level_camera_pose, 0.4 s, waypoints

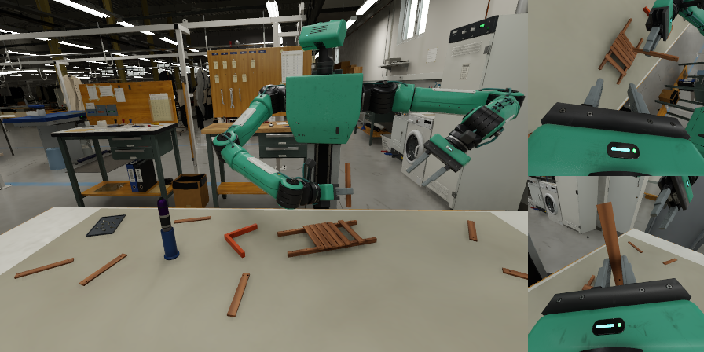R 253 333 765, 91 16 38, 41 -36 -84, 19. L 452 275 725, -66 75 9, -51 -53 68, 46. Base. Camera 515, -1 33 94, 100 4 0
R563583441591516538541464416019 L613569431434575509449447568046 B500500500

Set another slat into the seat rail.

R565591442571556543570447453000 L635580437456590503432464564046
